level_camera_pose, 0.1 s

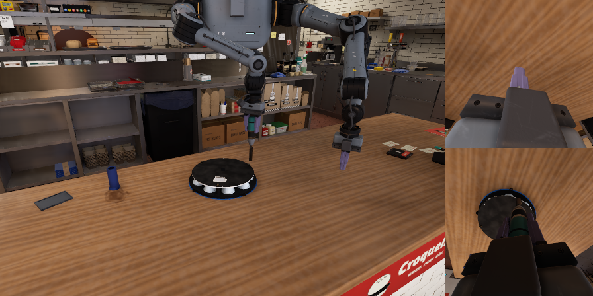R 129 373 1116, 0 100 0, 87 0 -50, 36. L 454 449 909, 0 100 0, -88 0 48, 0. Base. Camera 597, 0 38 92, 100 0 0
R532593529500600500587500450036 L614612477500600500412500548000 B500500500

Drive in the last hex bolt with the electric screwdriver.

R532593527500600500587500450001
